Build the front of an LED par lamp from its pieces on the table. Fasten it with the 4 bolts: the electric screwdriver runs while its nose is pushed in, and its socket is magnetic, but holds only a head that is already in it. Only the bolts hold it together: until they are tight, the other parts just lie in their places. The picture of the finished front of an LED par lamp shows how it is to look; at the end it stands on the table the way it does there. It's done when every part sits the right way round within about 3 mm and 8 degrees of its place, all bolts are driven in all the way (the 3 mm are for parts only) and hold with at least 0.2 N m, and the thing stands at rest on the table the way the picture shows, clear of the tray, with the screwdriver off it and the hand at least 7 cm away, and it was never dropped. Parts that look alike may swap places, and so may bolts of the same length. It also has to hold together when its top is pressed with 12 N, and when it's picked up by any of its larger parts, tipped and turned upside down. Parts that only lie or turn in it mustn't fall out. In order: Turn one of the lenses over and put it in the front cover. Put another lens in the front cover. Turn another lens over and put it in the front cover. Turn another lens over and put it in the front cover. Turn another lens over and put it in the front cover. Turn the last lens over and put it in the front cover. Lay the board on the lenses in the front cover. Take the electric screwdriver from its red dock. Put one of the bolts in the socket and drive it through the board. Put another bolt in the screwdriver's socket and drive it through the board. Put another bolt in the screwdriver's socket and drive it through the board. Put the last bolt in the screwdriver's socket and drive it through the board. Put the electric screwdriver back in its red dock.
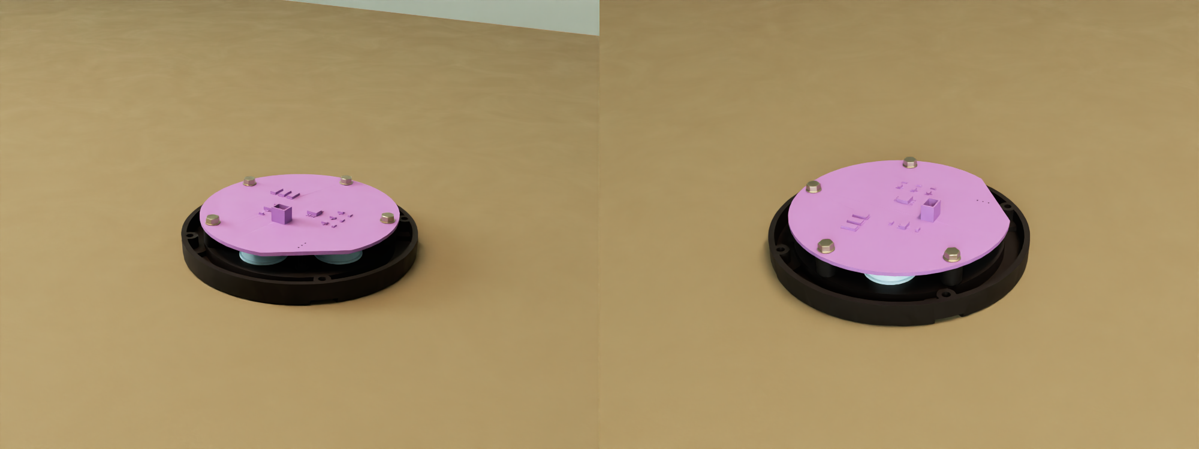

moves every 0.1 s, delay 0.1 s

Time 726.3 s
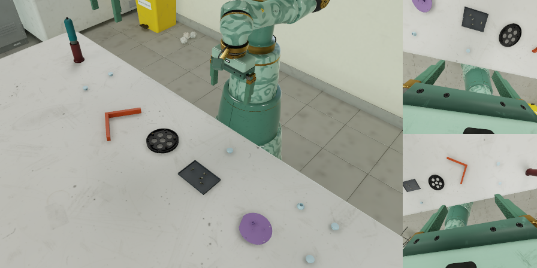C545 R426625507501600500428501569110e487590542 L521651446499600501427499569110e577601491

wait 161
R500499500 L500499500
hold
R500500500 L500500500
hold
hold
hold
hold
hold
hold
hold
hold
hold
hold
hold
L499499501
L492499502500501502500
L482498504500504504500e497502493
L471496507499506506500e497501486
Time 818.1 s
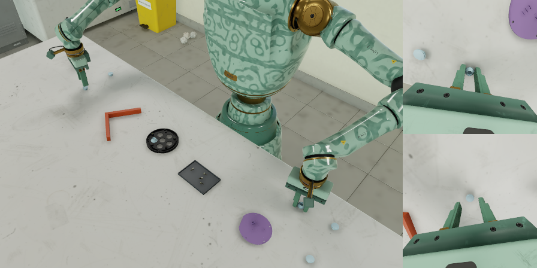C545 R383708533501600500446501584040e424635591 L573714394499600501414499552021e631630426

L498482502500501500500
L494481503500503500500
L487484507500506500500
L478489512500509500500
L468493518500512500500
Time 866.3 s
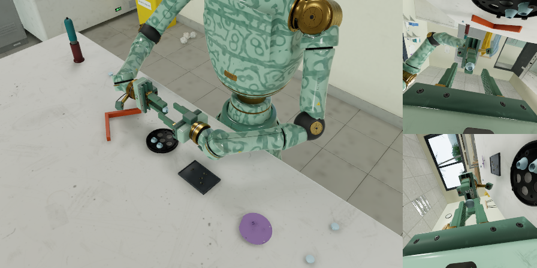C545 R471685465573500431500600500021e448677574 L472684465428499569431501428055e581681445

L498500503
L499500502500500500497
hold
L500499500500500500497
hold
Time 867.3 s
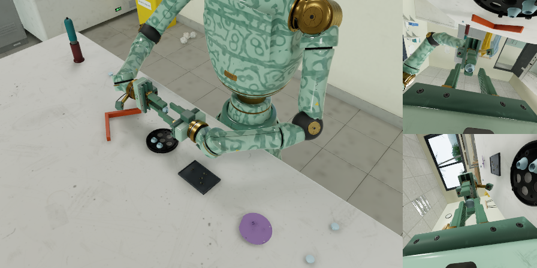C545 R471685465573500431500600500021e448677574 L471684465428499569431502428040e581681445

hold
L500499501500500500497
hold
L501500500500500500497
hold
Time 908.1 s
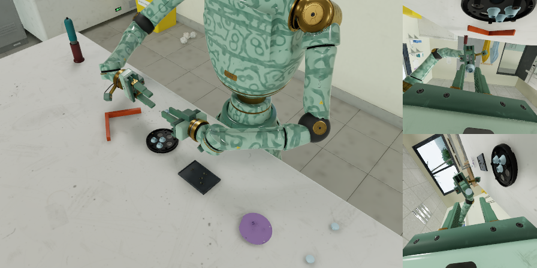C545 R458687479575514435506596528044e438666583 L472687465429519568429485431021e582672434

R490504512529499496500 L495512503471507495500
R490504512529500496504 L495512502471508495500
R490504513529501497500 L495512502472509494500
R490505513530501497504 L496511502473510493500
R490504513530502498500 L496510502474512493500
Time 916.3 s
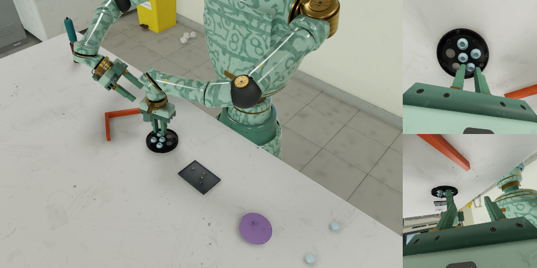C545 R445693496575564481524501597064e423642574 L465712468500600500410500543018e529645439

L500496499500500500497
L500498499
hold
L500499500500500500497
hold
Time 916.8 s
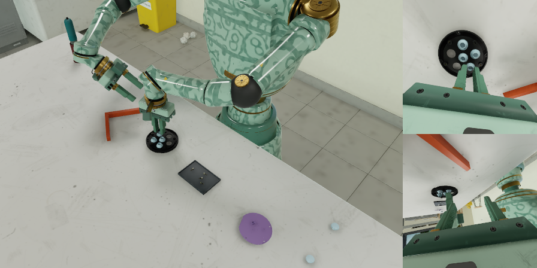C545 R445693496575564481524501597064e423642574 L464711468500600500410500543012e529644439

L500500500500500500497
L501500500
L501500500500500501497
hold
L500500500500500500497
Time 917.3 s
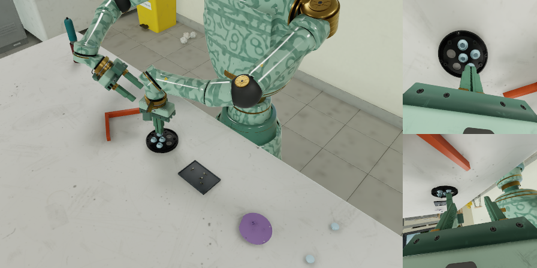C545 R445693496575564481524501597064e423642574 L464711468499600500410499543002e530644439

L500501501
L501502501
L501502500
L500502500
hold
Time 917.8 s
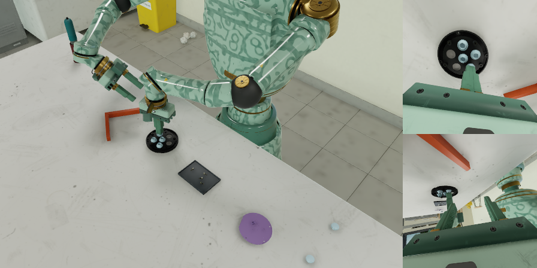C545 R445693496575564481524501597064e423642574 L464712468500600500410500543000e530645439

hold
hold
hold
hold
hold
L501500500
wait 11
R502500499
R504501497 L500498500
R506502496 L500495500
R506502495 L500490501
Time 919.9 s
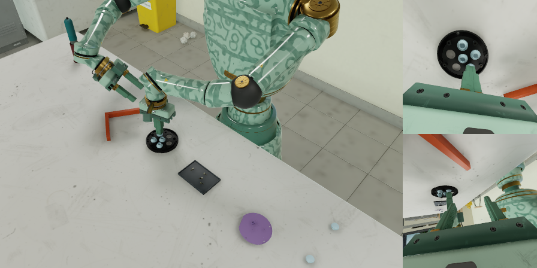C545 R446693494575564481524501597064e423643573 L464711467500600500410500543000e530644439

R506502495 L501487500
R506502495 L502485498
R505501496 L507486494
L513489488
L520492480501499500514
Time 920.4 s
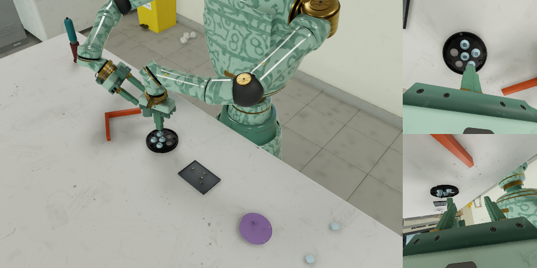C545 R448694492575564481524501597064e424644571 L466705466500600500410500543000e532641434

L526495473501499500507e528501477
L531499468500500500497
L534501465500500499503
L535501464
L535502464500500499506
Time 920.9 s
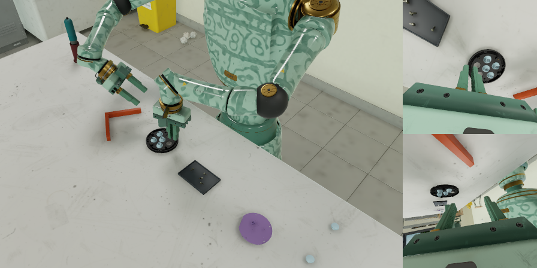C545 R448694492575564481524501597064e424644571 L481704450499600501409499542004e550640421

L535502465
L536502465
L536501464500499500506
L536501464
L536501464
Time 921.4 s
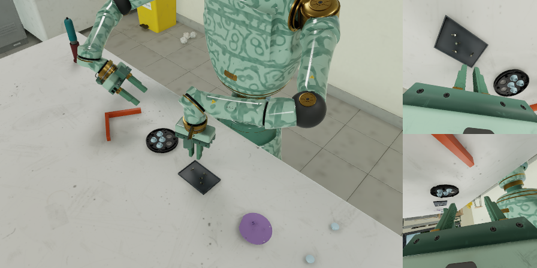C545 R448694492575564481524501597064e424644571 L502705428499600501409499542016e572639414

L536501465
L536501465500500499505
L535501464
L535501464500499500500
L535502464
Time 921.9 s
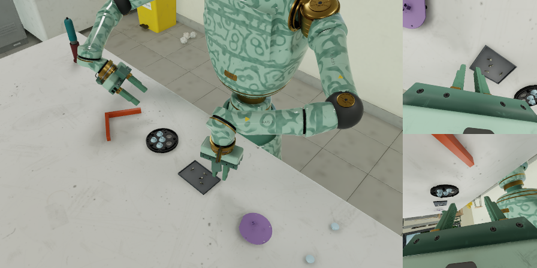C545 R448694492575564481524501597064e424644571 L518706411499600501409499542021e591636412

L535501464499499500506
L535501463
L535501464
L536500464
L535500464500500500505
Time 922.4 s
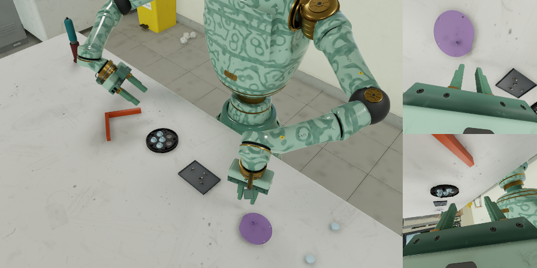C545 R448694492575564481524501597064e424644571 L536707391499600501409499541027e604634414

L535500464
L535501464
L535501464
L535501464500499500509
L535500465
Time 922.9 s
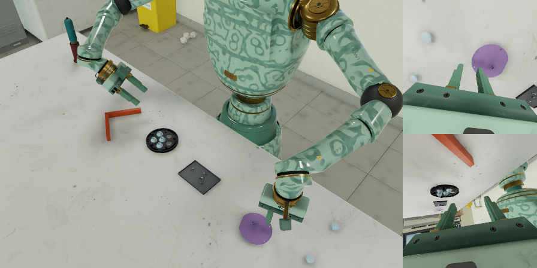C545 R448694492575564481524501597064e424644571 L555707371499600501409498541041e609633415

L532500468
L527500472499500499500
L520500479
L513500486
L507500493
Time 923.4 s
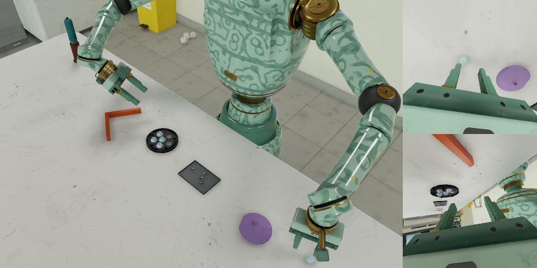C545 R448694492575564481524501597064e424644571 L569708356499600501408498540041e606634415

hold
hold
L500499500
hold
hold
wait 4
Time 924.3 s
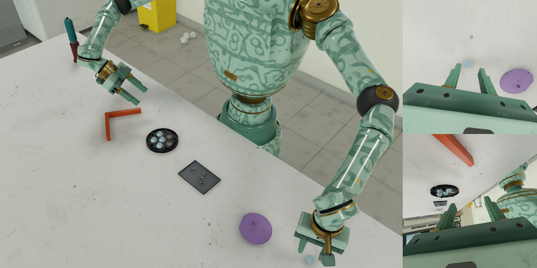C545 R448694492575564481524501597064e424644571 L570708355499600501408499540041e606634415

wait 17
L500501500
L501504500
L502508500500499500491
L503511499
L502512499
L502511500
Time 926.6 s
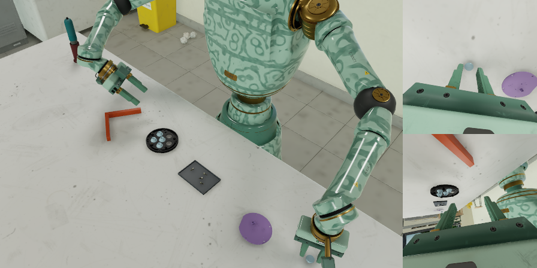C545 R448694492575564481524501597064e424644571 L571713354499600501408499539032e604636415

L501508500
L501505500
hold
hold
L501499500499500500482
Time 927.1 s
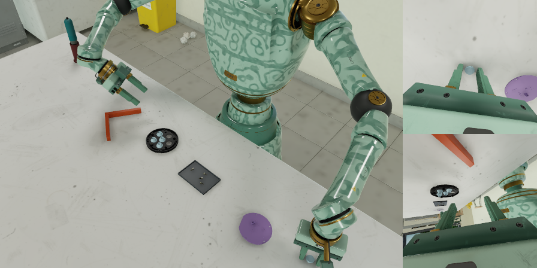C545 R448694492575564481524501597064e424644571 L571715354499600501408499539032e604637415

hold
hold
hold
hold
hold
L500500501500500500490
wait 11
L500500500
hold
hold
hold
hold
hold
hold
hold
hold
hold
R501500500500501500500 L500499500
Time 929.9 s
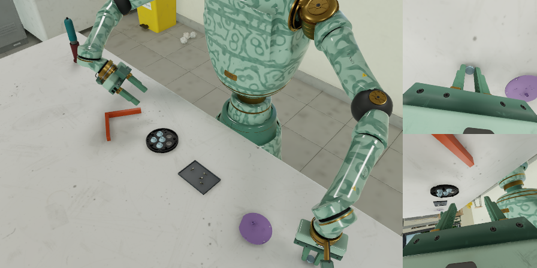C545 R448694492575564481524501597064e424644571 L571715354499600500408499539021e604637415

R503499497499503498500 L500497500
R506497493497505496500 L500494500
R511495488494509492500 L501490501
R515494484491514488500 L500486501
R519492480489517484500 L498482502501501501500
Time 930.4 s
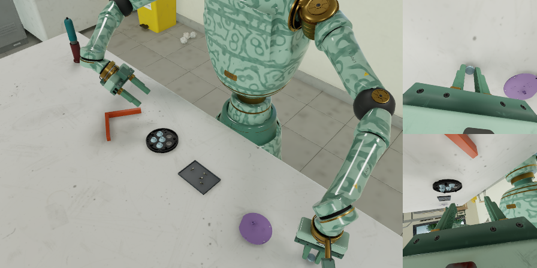C545 R453693487578553466537505593064e425647575 L571711354499600500408499539021e606635415

R521490477488518481500 L496480506502501502500
R522489475488518479500e520535511 L490482513504501504500
R521490476488516478500e529544507 L483486520506501506500
R520491478489513479500e533545502 L474489529508503508500
R518492480491510482500e533540498 L468492535510503511500
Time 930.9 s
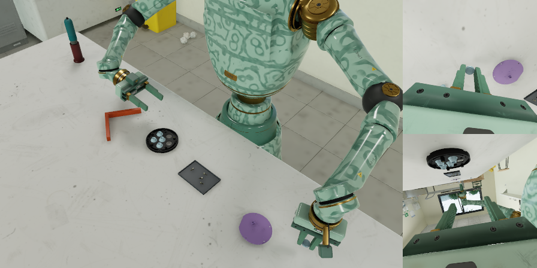C545 R463688474576515437564504577064e437665579 L564703363491599508410488541021e610632416

R517494483493507487500e529532495 L465494539511503512500
R514496487496504492500e523522494 L463494540511504513500
R510497492498502496500 L463494541511504514500
R506499495499501499500e509507496 L462494542512504514500e502501501
L463493542512503514500
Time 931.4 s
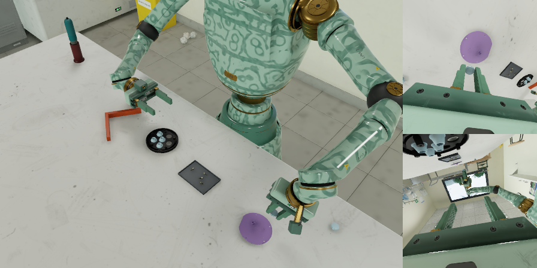C545 R470686468572500431569500572064e447676576 L545700384471591528418461542021e613633417

L462492541511503514500
L463493542511503515500
L463493542511503515500
L463492541510503515500
L462492541510503515500
